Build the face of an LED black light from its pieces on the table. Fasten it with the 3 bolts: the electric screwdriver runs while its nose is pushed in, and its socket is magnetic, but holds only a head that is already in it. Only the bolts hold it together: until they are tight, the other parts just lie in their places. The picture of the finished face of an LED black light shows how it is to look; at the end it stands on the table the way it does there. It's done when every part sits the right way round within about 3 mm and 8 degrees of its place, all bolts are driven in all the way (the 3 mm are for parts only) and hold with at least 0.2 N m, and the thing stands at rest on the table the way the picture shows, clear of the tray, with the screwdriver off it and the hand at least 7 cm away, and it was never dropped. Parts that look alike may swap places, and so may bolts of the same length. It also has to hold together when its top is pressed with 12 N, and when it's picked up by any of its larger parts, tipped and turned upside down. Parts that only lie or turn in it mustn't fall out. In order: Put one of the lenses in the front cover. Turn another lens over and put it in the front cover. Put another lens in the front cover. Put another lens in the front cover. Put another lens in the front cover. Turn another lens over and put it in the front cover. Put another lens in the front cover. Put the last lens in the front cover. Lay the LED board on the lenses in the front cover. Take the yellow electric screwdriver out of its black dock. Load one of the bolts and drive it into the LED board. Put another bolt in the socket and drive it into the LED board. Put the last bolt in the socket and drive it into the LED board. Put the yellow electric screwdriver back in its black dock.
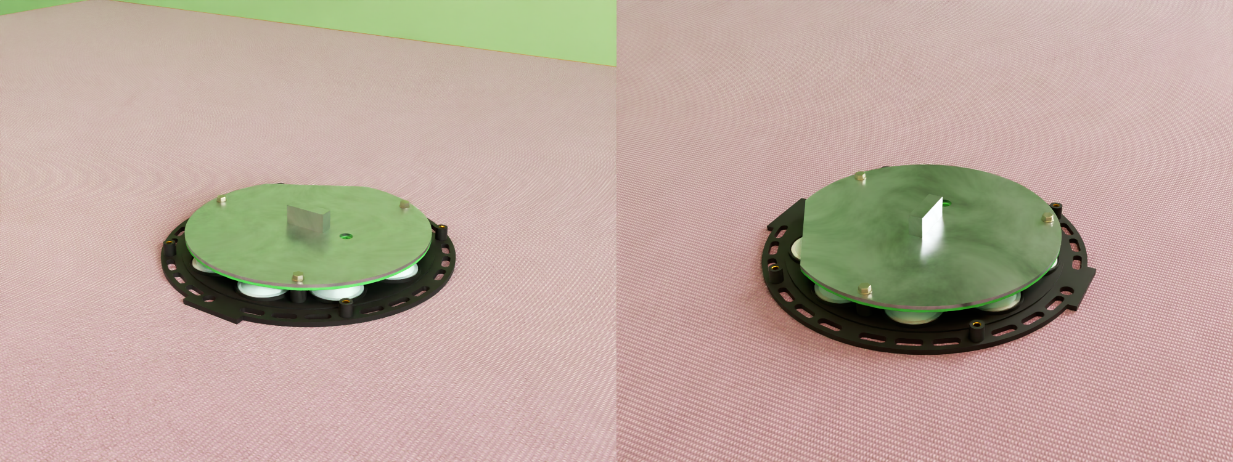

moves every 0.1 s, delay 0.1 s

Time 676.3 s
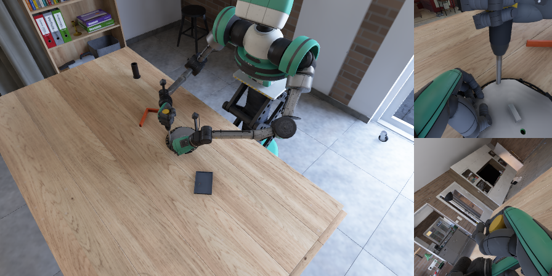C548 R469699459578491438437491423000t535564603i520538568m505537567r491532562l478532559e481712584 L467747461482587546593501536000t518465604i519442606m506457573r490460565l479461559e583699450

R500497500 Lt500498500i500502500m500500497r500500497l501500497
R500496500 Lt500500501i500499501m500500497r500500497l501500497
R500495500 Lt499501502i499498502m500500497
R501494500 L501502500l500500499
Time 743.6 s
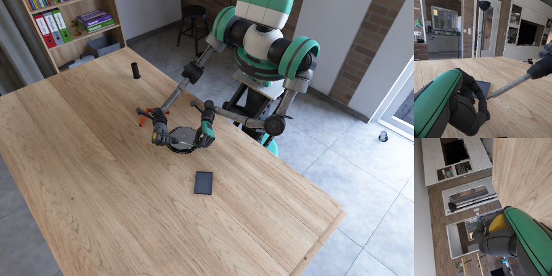C548 R460693429553436444474551418000t535564603i520538568m505536567r491533563l478532560e480703552 L489734448449561439452539579000t518458606i519447607m507456567r490459561l478460555e580713468

hold
hold
Rm500508493
hold
hold
hold
hold
hold
Rl501510489
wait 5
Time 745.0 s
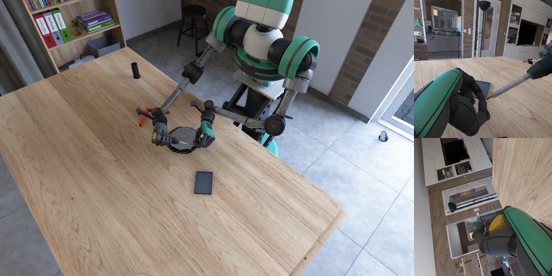C548 R460693429553436444474551418000t535564603i520538568m506536567r491533563l478532559e480703552 L489734448449561439452539579000t518458606i519447607m507456567r490459561l478460555e580713468

hold
Rm500508494
hold
R498497499 L502498501500501500500t500499500m500500501
R492493498 L504496504500502499500t500502500i500497500m500500502r500500502l501500502
R489491497 L505490509501505498500t499506501i499494501r500502503l501501504e510504502
R489491497 L503479514501509498500t500508501i499493501m500500502r500502504e514507505
R492489500 L502469518501512497500m500500502r500501503l500500502e516509508
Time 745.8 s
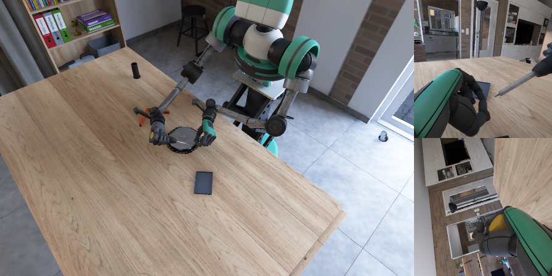C548 R457691428553436444474551418000t535564603i520538568m506536567r491533563l478532559e479701550 L490731450448562442456539581000t518460606i519445607m507456569r490459562l479461557e582714468

R494486506500500502500 L501462522501515496500t500503500m500500502l500500501e513507507
R494478514500501504500e493503516 L499463524501517495500m500500502l500500501
R492469522500501505500m499508493 L498471524501517495500m500500502r500499501
R492464529499501507500 L497481521501517496500m500500502
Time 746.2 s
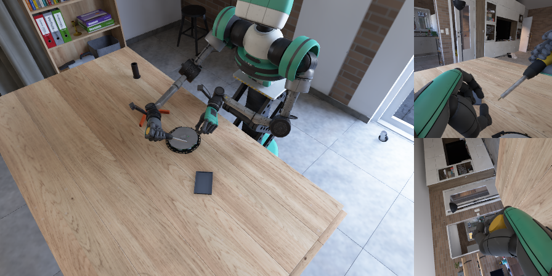C548 R453684432554438444472550418000t535564603i520538568m506536567r491533563l478532559e475700555 L489716461440567457480539590003t518466606i518440608m507456572r490460565l479461559e588716469

R493463534498501509500 L496491515502517496500m499500502
R497465536498501510500 L496498509502518495500
R503470536498502512500 L498501506502518495500m500500501
R511477534497502515500 L499502505502517496500
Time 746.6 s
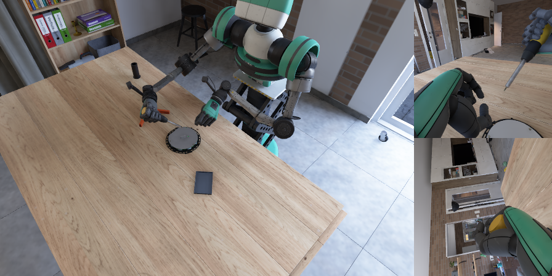C548 R450670445560443444465544418000t535564603i520538568m505536567r491533563l478532559e470699567 L488713467436572473503537593003t517466606i518440608m506457574r490460566l479461560e591715466

R518485530496502517500i501506489 L499502504502517496500e515490483
R522492528496502517500 L498503504502517495500
R525500527497502517500e503503531 L497505503502517495500
R528506526497502517500 L497506504502518496500
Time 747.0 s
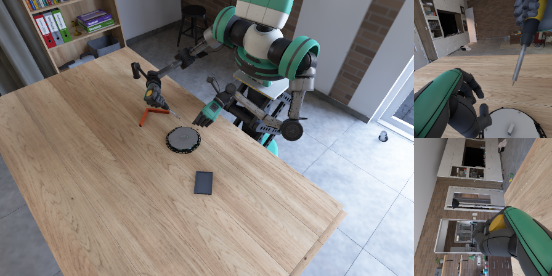C548 R457664458570456444453531417000t535564603i520538568m505536567r491533563l478532559e468700582 L487714470437577492529533590003t517466606i518440608m507457574r490460566l479461560e598711459

R532511524497502518500 L497506504502518496500
R534515523496502518500 L497506504502517495500
R535519523496502517500e516509528 L497507503502517495500
R535523522497502517500 L497509503502517495500
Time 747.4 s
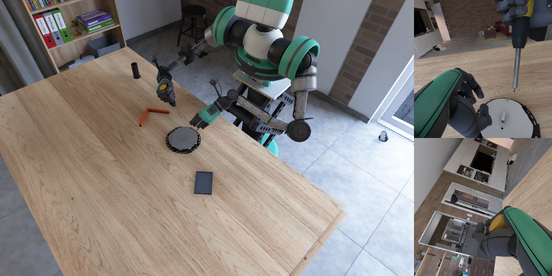C548 R471669469577472443444513418000t535564603i520538567m505536567r491533563l478532559e472702595 L485717472443582510554528580003t517466606i518440608m507457574r490460566l479461560e602707453

R534526520497502517500 L496509503502517495500e503484485
R530527516497501515500 L495509504502518495500
R524525513498501512500i500507490 L496510504502518495500
R515524509499500508500 L496511504502517495500
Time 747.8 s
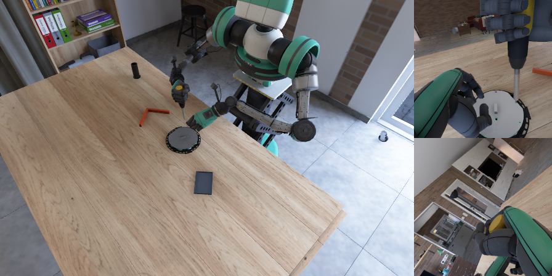C548 R486682479580490441440493420000t535564603i520538567m505536567r491533563l478532559e483708608 L484722475456585528577520561003t517466606i518440608m507457574r490460566l479461560e603699446

R507525506m500508494 L495511504502517495500
R502524504500500501500 L495511504502517495500
R501520502l501510490 L495511504502517495500
R500513501 L496511505502518495500e486485491
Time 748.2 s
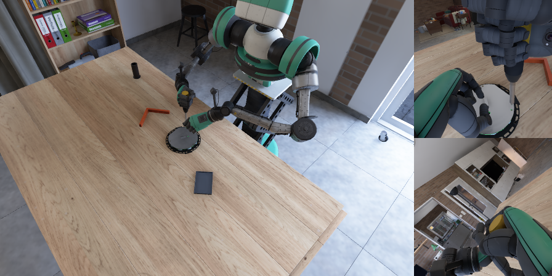C548 R489693481580493440440490421000t535564603i520538568m506536567r491533563l478532559e491712609 L482727477471587540591512540003t517466606i518440608m507457574r490460566l479461560e600693442

L496511505502518496500
R500501500m500508493 L495511504502517496500
R501499500500499501500 L495511504501517495500
L496511504501516495500
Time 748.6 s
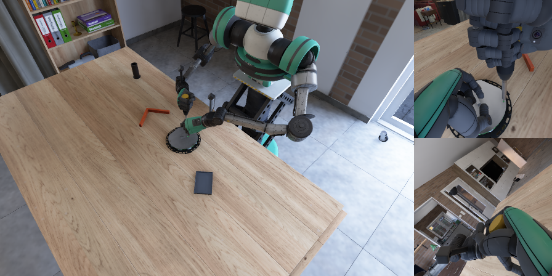C548 R489696481580493440440490421000t535564603i520538568m506536567r491533563l478532560e492713608 L481731479486587547598506518003t517466606i518440608m507457574r490460566l479461560e594690441

R500499500 L497510503502513496500
L498513503501509497500
L498519504500505499500
L499523504
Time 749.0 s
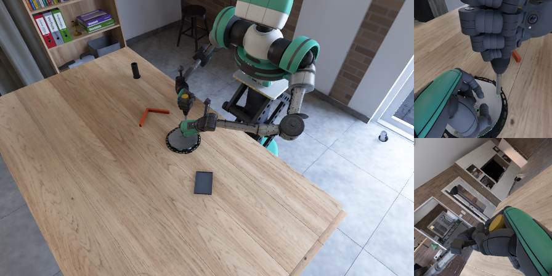C548 R489696481580493441441489420000t535564603i520538568m506536567r491533563l478532560e492713608 L480737481501587550600500498003t517466606i518440608m507457574r490460566l479461560e587690442

L499520502
L500513500e499502502
L500505501
hold
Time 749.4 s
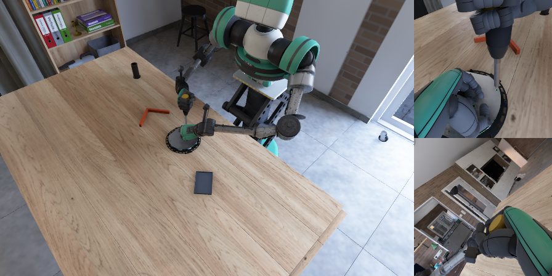C548 R489696481580493441441489420000t535564603i520538568m506536567r491533563l478532560e492713608 L479745481502587550600500497003t517466606i518440608m507457574r490460566l479461560e585693444

Ri501507490 Lr499500500
hold
hold
Rm499508493
hold
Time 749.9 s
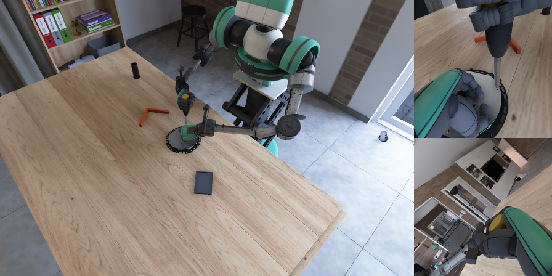C548 R489696481580493441441489420000t535564603i520538568m505536567r491533563l478532560e492713608 L479745481501587550600500497003t517466606i518440608m507457574r490460566l479461560e585693444

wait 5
Ri500507490
Lr500500501
hold
hold
hold
Rr498510489 L500500501
hold
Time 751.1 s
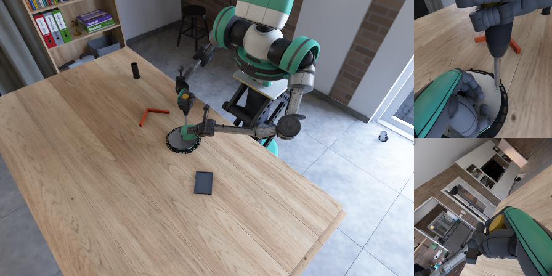C548 R489696481580493441441489420000t535564603i520538568m505536567r491533563l478532560e492713608 L479745481501587550600500497003t517466606i518440608m507457574r490460566l479461560e586693444

hold
hold
Lr501500500
hold
Rm500508494 Lr500499500
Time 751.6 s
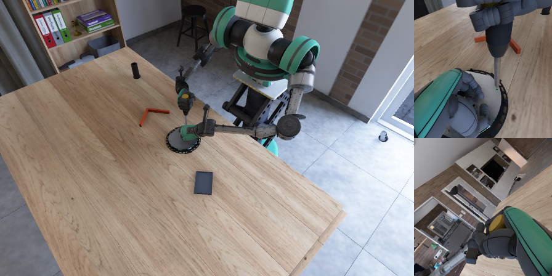C548 R489696481580493441441489420000t535564603i520538568m505536567r490532563l478532560e492713608 L479745481501587550600500497003t517466606i518440608m507457574r490460566l479461560e585693444

hold
Rr499511490
hold
L500500501
hold
Ri501507490l501510489
hold
Rm500508493 Lr499500500
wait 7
Ri500507490 Lm499499501r501500500
hold
